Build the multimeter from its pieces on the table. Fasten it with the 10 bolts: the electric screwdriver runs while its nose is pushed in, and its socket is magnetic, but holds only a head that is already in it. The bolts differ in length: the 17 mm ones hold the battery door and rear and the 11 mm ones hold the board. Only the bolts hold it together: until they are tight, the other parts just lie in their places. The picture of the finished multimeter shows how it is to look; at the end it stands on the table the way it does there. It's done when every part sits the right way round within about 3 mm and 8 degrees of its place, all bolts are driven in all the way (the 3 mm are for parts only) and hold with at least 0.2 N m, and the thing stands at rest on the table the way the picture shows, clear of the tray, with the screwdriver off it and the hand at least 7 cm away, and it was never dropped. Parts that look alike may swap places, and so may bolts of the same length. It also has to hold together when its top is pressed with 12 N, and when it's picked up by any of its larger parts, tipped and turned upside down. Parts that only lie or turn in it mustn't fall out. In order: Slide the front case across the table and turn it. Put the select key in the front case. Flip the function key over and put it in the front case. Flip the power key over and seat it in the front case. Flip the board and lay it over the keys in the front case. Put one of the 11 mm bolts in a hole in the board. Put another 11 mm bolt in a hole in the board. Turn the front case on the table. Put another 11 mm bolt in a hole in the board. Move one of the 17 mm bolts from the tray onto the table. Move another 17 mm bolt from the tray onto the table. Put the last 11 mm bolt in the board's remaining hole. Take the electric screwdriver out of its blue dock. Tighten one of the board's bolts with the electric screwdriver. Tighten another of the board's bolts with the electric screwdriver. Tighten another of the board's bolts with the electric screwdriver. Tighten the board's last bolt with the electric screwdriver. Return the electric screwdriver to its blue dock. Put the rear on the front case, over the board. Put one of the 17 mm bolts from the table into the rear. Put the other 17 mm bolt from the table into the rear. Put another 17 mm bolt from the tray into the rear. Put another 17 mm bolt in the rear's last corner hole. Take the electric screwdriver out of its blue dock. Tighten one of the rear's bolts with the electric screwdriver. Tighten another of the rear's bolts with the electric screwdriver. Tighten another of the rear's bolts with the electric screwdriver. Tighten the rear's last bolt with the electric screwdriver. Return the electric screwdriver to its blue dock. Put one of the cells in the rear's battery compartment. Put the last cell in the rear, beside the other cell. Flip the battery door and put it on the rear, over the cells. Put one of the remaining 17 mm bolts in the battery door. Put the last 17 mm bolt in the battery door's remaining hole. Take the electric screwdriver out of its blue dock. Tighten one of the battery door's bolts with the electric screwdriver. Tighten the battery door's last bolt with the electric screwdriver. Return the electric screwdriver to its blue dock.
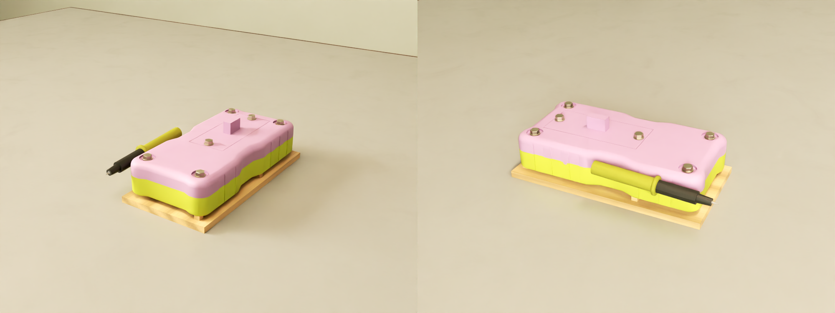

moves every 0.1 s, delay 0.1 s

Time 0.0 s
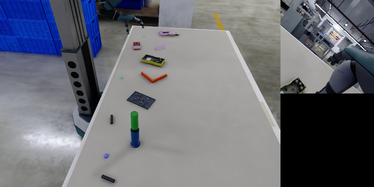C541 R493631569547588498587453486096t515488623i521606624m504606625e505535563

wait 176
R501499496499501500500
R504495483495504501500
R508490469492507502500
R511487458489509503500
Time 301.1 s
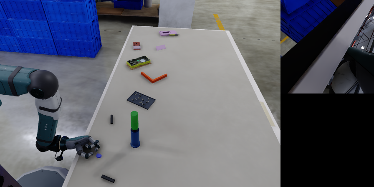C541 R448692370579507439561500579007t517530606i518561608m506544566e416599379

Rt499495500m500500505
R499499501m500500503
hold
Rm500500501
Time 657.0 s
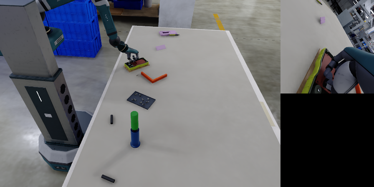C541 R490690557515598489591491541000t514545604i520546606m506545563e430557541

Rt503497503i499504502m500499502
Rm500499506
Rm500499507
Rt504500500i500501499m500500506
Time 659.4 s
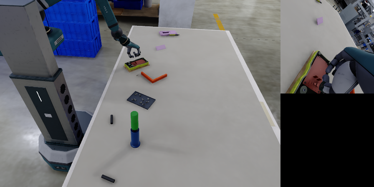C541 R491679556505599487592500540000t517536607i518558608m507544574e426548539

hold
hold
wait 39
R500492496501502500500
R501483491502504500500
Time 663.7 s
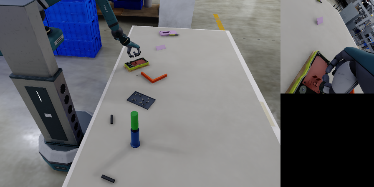C541 R491679556505599487592501539000t517536607i518558608m507544574e425547539

R502484482503508501500
R504493472505513501500t500499500i500501500
R505499467506516501500
R505500465506516501500
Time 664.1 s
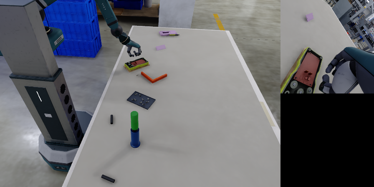C541 R492674547502600492597500526001t517535607i518559608m507544574e424543535

R504500464506516501500
R504500463506516501500t500499500i500501500
R504501463506516500500
R504502464506516500500
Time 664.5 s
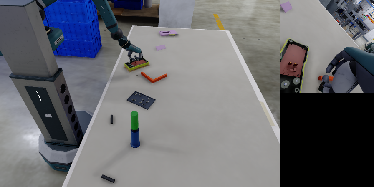C541 R493674535500600500600500506002t517535607i518559608m507544574e424543527

R504513469506514500500
R503526475504511500500
R502533485502506500500
R501531494
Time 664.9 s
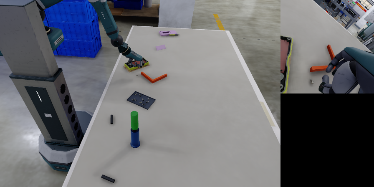C541 R495681522501600509599500484003t517534607i518560608m507544574e427547521

R500520498
R500508499500500499500
R500501499
hold
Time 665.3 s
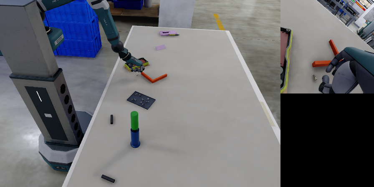C541 R495688522502600509599500484003t517534607i518560608m507544574e431555520

hold
hold
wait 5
R500501501502503499500
R500502501506507497500
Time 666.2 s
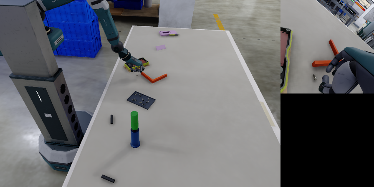C541 R495688522502600509599500483003t517534607i518560608m507544574e431555520

R500504502509511495500
R500506503511513494500
R500507503512513493500
R500507503512513493500
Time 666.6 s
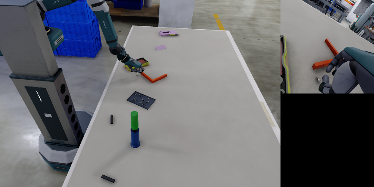C541 R495690523512597521594496467003t517534607i518560608m507544574e432557519

R499507503512513493500
R499506503513513493500
R499506503513513493500
R500506503513512493500
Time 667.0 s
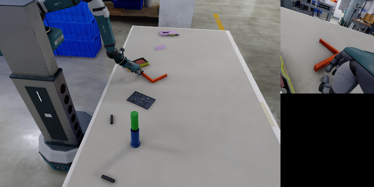C541 R496692525526590534586494449003t517534607i518560608m507544574e434562520

R500510503511510495500
R500513502508506496500
R500511501504503498500
hold
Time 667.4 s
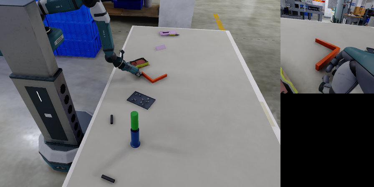C541 R496696526537583542579496439003t517534607i518560608m507544574e436568520

hold
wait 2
R500501500
R500503500
R500504500
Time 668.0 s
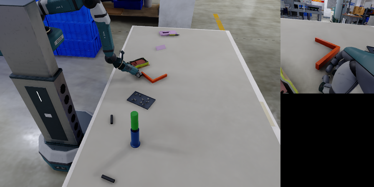C541 R496697526537582543579497438003t517534607i518560608m507544574e436570520

R500503500
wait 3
Rt500499500
hold
Rt500504500i500495500
hold
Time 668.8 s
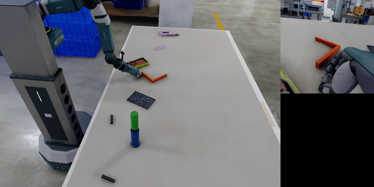C541 R496698526537582543579497438003t518534606i518560608m507544574e436571520

Ri501495500
Ri501495500
hold
Rt500497500i500499500
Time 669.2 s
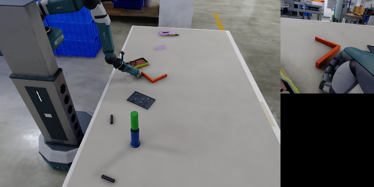C541 R496698526537582543579497438000t518538606i519554608m507544574e436571520

Rt500501499i500498498
Rt500504498i501495497m500500497
Rt500506498i501494497
Rm500500497
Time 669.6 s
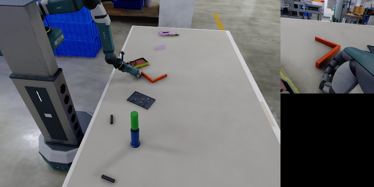C541 R496698526537582543579497438000t518537606i519552607m507544574e436571520

Rm500500497
Rm500500497
Rm500500497
Rm500500497
Rm500500497
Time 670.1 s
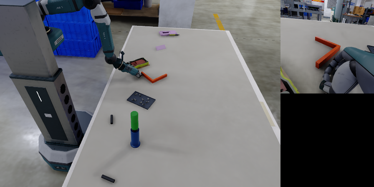C541 R496698526537582543579497438000t518538606i519552608m507544568e436571520

Rm500500497
Rm500500497
Ri501495497m500501498
R497500499500500502500t500504498i501496497
R492499497499500505500m500501499
R486499495497498506500i501496498
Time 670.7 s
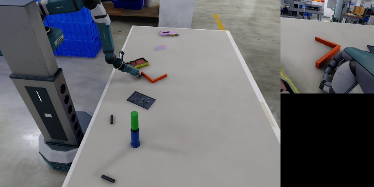C541 R496698526536583543579497438000t518538606i519551608m507545563e436570520

R483499495496497505500t500503498m500500501
R486499496495496503500i500497498
R491500497494495503500t500503499
R495500498493494504500m500500501
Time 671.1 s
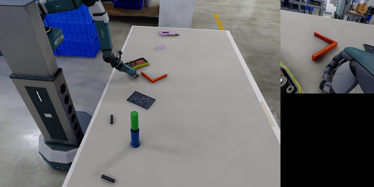C541 R490698524529587539581500441000t518538606i519551608m507545564e435567519

R496500499494493504500
R496499499494493503500t501502499m500500501
R496500499494493503500
R497500499494494504500m500500501
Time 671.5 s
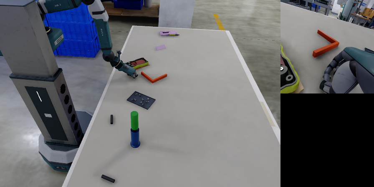C541 R487698523521592533586499449000t518538606i519552608m507545564e434565518

R497500499494494504500
R496499499494493503500
R496500499494493503500
R496500499495493503500
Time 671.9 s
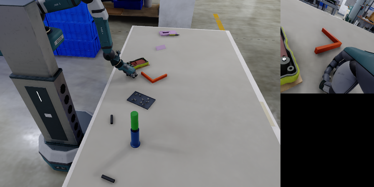C541 R485698522514595527591499458000t518538606i519551608m507545565e434563518

R496500499495493503500
R496499498494493502500
R497499498494493501500
R497500499494493501500m500500501
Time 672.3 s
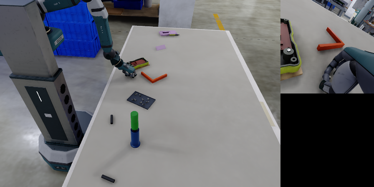C541 R484698522508597521594500466000t518538606i519551608m507545565e433561518

R496500500494493501500
R496500500494493501500
R496500499494493501500
R496500499494492502500
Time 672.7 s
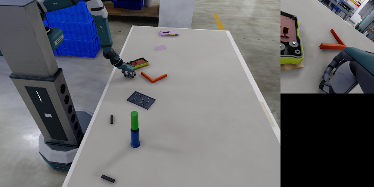C541 R482698521505599514597499476000t518538606i519551608m507545566e433560518

R496500499494493502500
R496500499495493501500
R497500499495493501500
R497499499494492501500
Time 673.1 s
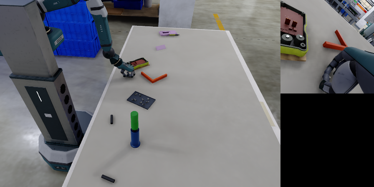C541 R480698520501600505599499488000t518538606i519551608m507545566e433560518

R497499499494492501500t499503499
R496499499495493500500i500498499
R497500500495493500500
R497500500494492499500
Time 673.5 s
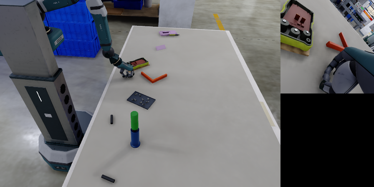C541 R479698519500600497600500499000t518538606i519552608m507545566e433559519

R497500499494492499500
R496500499494493499500
R497499499495493499500
R497499499494493499500
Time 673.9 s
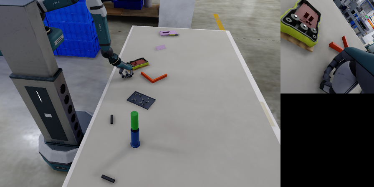C541 R478698519502599489600499510000t518538606i519552608m507545566e433559519

R497500499494492500500t501502498
R496500499494492500500
R497500500494493499500
R497500500495493499500
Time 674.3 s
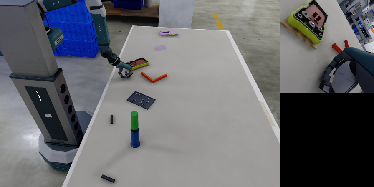C541 R477698518504598482598499519000t518538606i519552608m507545566e432558519

R497500499495493499500
R498500499496495499500
hold
hold
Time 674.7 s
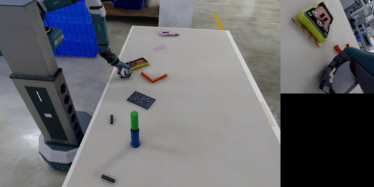C541 R475698518508596474596500530000t518538606i519552608m507545566e433559520

hold
hold
Rt500502499i500498499
Rt500501500i500499500
Rt500498500i500502500
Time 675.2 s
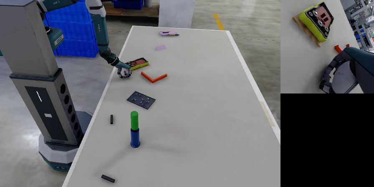C541 R475698518508596474595500530000t518538606i519552608m507545566e433559520

Rt500497500i500503500
Ri499504500
Rt500501500i499504500m500499503
Rt500499500i499505500m500498504
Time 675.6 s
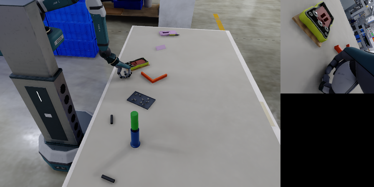C541 R475698518508596474595500530000t518535606i519555608m507545566e433559520

hold
R500497500t500497500i500504500m500499503
R500489499502503501500
R500482498504506501500i500502500m499500502
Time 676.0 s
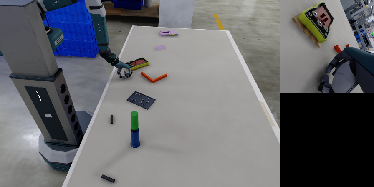C541 R475697518508596474596500530002t518534606i518560608m507542571e432558520

R500480497506509502500m499501503
R501481497508511502500
R501484497507510502500
R500489498505508501500
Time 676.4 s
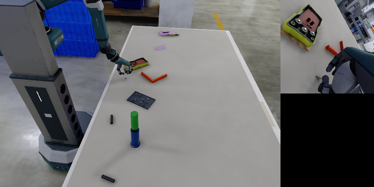C541 R475689517503598483599500516004t518533606i518562608m506543574e429551519

R500494499
R500498499
hold
hold
hold
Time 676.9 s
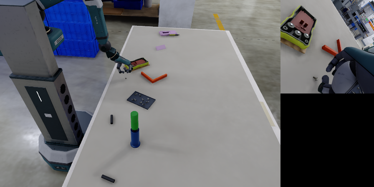C541 R475687516502599486599500512004t518533606i518562608m506543574e428548518

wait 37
Rt499492501i499508500
hold
Rt499493501
Rt500497500
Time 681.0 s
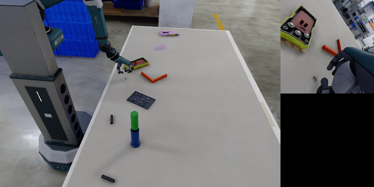C541 R475687516502599486599500512013t517527607i518568608m506543574e428548518

hold
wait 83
Rt500504500i500496500
Rt500505500i500495500
Ri500495500
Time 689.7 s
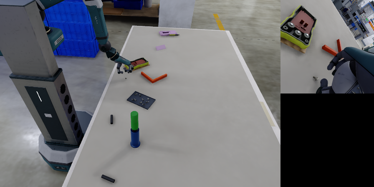C541 R475687516502599486599500512014t517526607i517568608m506543574e428548518

Ri500495500
Rt500502500
hold
Rt500501500
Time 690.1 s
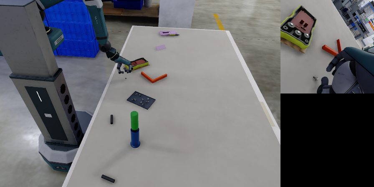C541 R475687516502599486599500512008t517530607i518562608m506543574e428548518

Rt500501499i501497499m500500499
Rt500504498i501494497m500500497
Rt501506497i502492496
Rt500500501i499502501m500500502
Ri499505502m500500502
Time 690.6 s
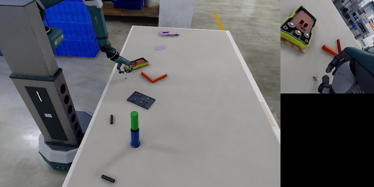C541 R475687516502599486599500512001t518534605i519557606m506543571e428548518

Rm500500502
hold
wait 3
R500500499t500501500i500499500
R501501496500501500500t500503499i500497499m500500499
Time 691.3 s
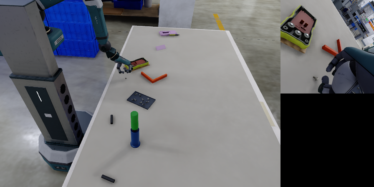C541 R475687516502599486599500512005t517532607i518562608m506543574e428548518

R501501494500502500500t501506497i501495498m500500497
R501501496t501507497i501494497m500500497
Rt500498501i500501501m500500499
Rm500500502
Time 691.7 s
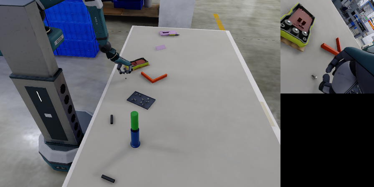C541 R476687515501599486599500510000t518538604i519557606m506543571e428549517

hold
Rm500500502
Rm500501502
hold
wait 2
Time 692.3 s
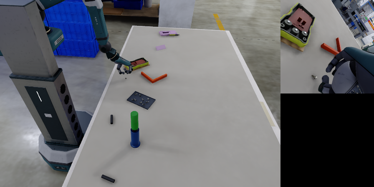C541 R476688515501599486599500510003t518533606i518560608m506543574e428549517

hold
R500503500498498499500
R500508501496494498500
R500512503493491497500
R499515504491488496500
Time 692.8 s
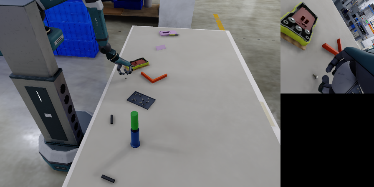C541 R476689515503599483599499514004t518533606i518560608m506544574e429550517

R499516503492490496500
R499518502495493498500
R500514501497497499500
hold
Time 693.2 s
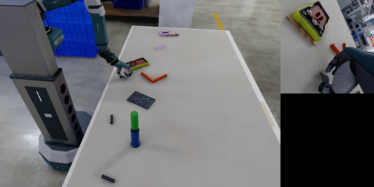C541 R476696515511596474596497528004t518533606i518560608m506544574e432557518

hold
R499500500500500500500
hold
hold
R500502500
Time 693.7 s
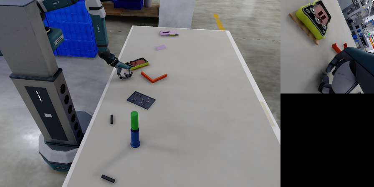C541 R476697515511596473596497528004t518533606i518560608m506544574e433559518

R500503500
R500503500
hold
hold
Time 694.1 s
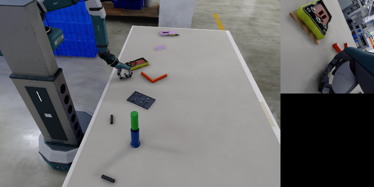C541 R476698515511596474596497528004t518533606i518560608m506544574e433560518

hold
Rt500501500
Ri499500500
Rt500505500i500495500
hold
R500501500
Ri500495500
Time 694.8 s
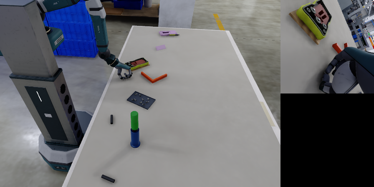C541 R476698516511596474596497528000t517537606i518557608m506544574e433560518

Rt500498499i500499499m500500499
Rt501501498i501497498m500500497
Rt501503497i501496497
Rm500500497
